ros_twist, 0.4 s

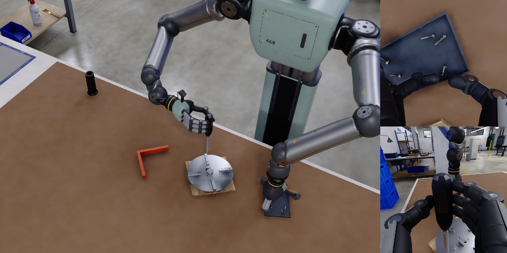R 406 -164 225, 11 99 -3, 99 -11 3, 23, tips 0 -21 145, 23 19 146, 0 19 146, -23 18 147. L 489 155 23, -4 0 -100, 100 -8 -4, 12, tips 0 16 129, 23 -98 133, 0 -14 131, -23 -103 129. Base. Camera 1499 333 1477, -61 -32 -73, -48 88 2

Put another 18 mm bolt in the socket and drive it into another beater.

right_twist: {linear: {x: -0.001, y: -0.002, z: -0.019}, angular: {x: 0.00, y: 0.00, z: 0.00}}
right_gripper: {position: 0.008}
right_thumb: {thumb_x: 0.000, thumb_y: 0.000, thumb_z: 0.000}
right_index: {index_x: 0.000, index_y: 0.000, index_z: 0.000}
right_middle: {middle_x: 0.000, middle_y: 0.000, middle_z: 0.000}
right_ring: {ring_x: 0.000, ring_y: 0.000, ring_z: 0.000}
left_twist: {linear: {x: 0.000, y: 0.000, z: 0.000}, angular: {x: 0.00, y: 0.00, z: 0.00}}
left_gripper: {position: 0.012}
left_thumb: {thumb_x: 0.000, thumb_y: 0.000, thumb_z: 0.000}
left_index: {index_x: 0.000, index_y: -0.001, index_z: -0.001}
left_middle: {middle_x: 0.000, middle_y: 0.000, middle_z: 0.000}
left_ring: {ring_x: 0.000, ring_y: 0.000, ring_z: 0.000}
cmd_vel: {linear: {x: 0.000, y: 0.000}, angular: {z: 0.000}}
